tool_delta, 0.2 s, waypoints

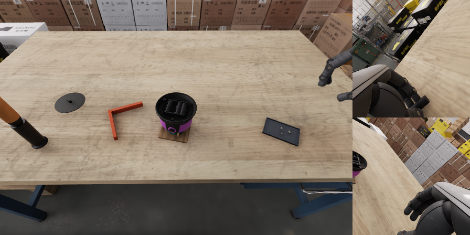R 346 245 290, -9 98 19, -41 -21 89, 29, tips 15 25 124, 24 69 125, 6 69 125. L -718 474 274, 0 100 0, 96 0 -29, 9, tips 15 -34 124, 23 -58 125, 6 -58 125. Base. Head 0 50. Camera 499, 0 77 64, 100 0 0

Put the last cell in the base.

R500500500500500500501t500500500i500499500m500499500 L500499462496498507491t500488497i499508497m500505498 B500500500
